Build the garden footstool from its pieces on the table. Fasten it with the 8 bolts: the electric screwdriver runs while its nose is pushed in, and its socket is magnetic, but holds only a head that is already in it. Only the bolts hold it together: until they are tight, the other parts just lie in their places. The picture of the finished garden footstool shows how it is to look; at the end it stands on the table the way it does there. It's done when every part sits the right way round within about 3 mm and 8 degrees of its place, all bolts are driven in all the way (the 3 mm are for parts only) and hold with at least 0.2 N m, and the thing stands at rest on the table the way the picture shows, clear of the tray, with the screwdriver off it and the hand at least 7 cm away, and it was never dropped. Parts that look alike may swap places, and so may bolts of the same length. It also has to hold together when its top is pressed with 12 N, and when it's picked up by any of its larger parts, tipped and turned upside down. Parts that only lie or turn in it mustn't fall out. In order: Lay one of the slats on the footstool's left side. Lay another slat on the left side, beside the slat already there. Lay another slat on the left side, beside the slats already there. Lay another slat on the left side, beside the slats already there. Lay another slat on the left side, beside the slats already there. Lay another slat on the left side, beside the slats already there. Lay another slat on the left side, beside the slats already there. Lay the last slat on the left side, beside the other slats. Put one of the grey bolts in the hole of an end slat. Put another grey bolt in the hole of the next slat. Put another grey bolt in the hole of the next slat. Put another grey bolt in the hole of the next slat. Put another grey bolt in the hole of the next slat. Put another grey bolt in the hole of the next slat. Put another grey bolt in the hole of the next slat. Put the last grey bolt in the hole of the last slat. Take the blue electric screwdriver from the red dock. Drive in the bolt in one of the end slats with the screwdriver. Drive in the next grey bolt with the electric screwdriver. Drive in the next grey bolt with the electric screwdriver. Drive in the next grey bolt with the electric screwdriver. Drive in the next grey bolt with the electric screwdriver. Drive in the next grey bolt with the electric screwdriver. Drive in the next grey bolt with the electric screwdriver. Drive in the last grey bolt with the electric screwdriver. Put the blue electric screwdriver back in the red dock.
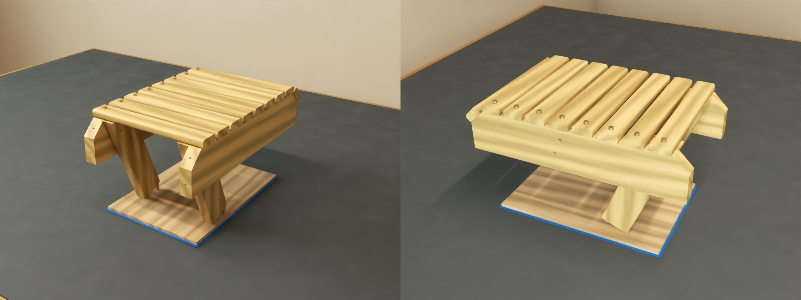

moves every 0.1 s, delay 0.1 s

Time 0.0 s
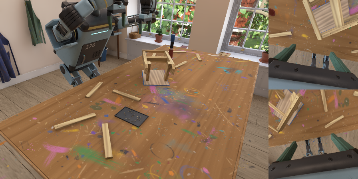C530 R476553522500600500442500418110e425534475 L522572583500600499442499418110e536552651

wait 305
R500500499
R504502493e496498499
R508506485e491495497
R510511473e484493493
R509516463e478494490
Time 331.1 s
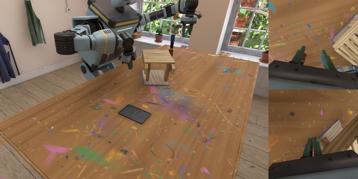C530 R498610512507591541539460583006e428556450 L602575586500600499409499458052e579539657

R512483546503509519500
R515482544503509519500e559483512
R517482542502508519500 Le500503500
R519483541501508518500e556485522
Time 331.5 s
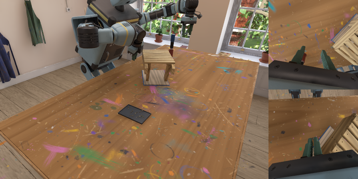C530 R504602531486588545560471575006e455549455 L602575585500600499409500458052e579539657

R519484541501508518500 Le500506499
R522481541500507516500e550485530
R520486542499506516500
R522484540499505513500
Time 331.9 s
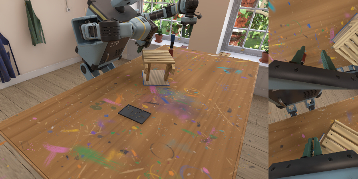C530 R513594549469583546572489568006e478544468 L602575586500600499409500458052e579540657

R518491535499504512500
R514494529499504509500
R511498522499503505500
R508501516500501503500
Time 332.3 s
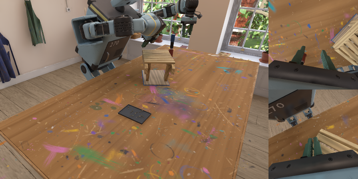C530 R520591563460579547577501564006e490543480 L602575586500600499409499458052e579540657

R506504510
R504505506
R502505503
R501504501
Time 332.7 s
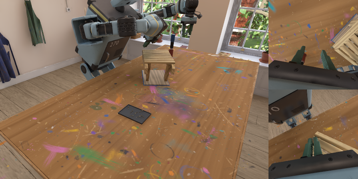C530 R521593566458578547577502564006e493545483 L602575586500600499409499458052e579540657

hold
R500501500
hold
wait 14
R500502500
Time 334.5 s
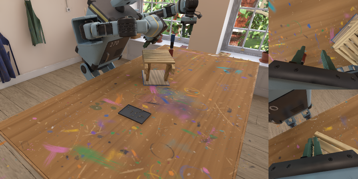C530 R522594566459578547577502564006e493545483 L602575586500600499409499458052e579540657

R499503500
R499504500
R500505500
R500505500
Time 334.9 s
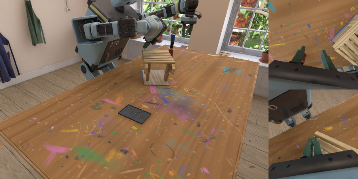C530 R521596566459578547577502564006e493546483 L602575586500600499409499458052e579540657

hold
R500500500
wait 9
R500499500
hold
R500499499
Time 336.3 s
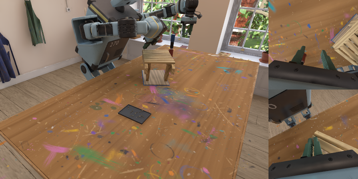C530 R521596566459578547577502564006e493546483 L602575586500600499409499458052e579540657

hold
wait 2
R500501500
R501502500
hold
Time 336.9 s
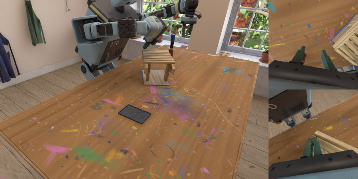C530 R521596566459578547577502564006e493546483 L602575586500600499409499458052e579540657

R500502501
R500504501
R500505501
R500504501
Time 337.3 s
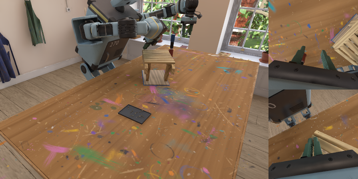C530 R521597566459578547577502564006e493547483 L602575586500600499409499458052e579540657

hold
hold
R500500500
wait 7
R500500501500500500514
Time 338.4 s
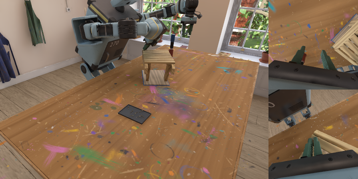C530 R521598566459578547577502564006e493547483 L602575586500600499409499458052e579540657

R500500501500500500509
hold
hold
hold
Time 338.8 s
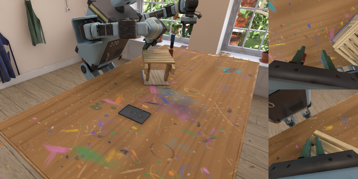C530 R522598566459578547577502564015e493547483 L602575586500600499409499458052e579540657

R500498500
R499496500
R500494499
R500492499
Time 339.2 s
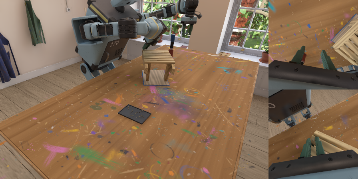C530 R521596566459578547577502564015e493546483 L602575586500600499409499458052e579540657

R500491500
R500491500
R500494500
hold
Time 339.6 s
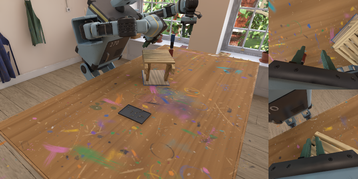C530 R521593566459578547577502564015e493545483 L602575586500600499409499458052e579540657

hold
R500500500
hold
hold
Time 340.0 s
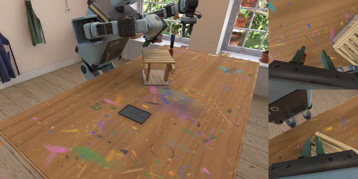C530 R521593566459578547577502564015e493545483 L602575586500600499409499458052e579540657

hold
hold
hold
hold
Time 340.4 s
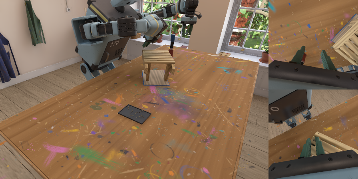C530 R521593566459578547577502564015e493545483 L602575586500600499409499458052e579540657

hold
hold
hold
hold
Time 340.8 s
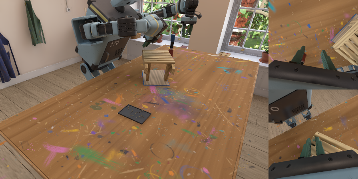C530 R521593566459578547577502564015e493545483 L602575586500600499409499458052e579540657

hold
hold
hold
hold
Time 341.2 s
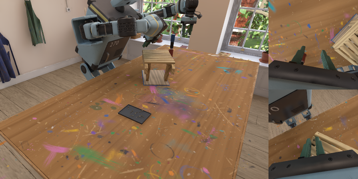C530 R521593566459578547577502564015e493545483 L602575586500600499409499458052e579540657

hold
hold
hold
hold
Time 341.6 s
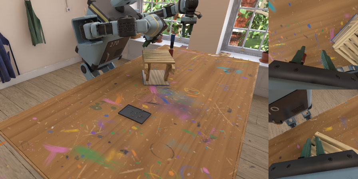C530 R521593566459578547577502564015e493545483 L602575586500600499409499458052e579540657

hold
hold
hold
hold
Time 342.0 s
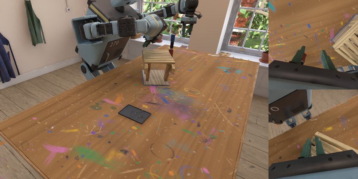C530 R521593566459578547577502564015e493545483 L602575586500600499409499458052e579540657

hold
hold
hold
hold
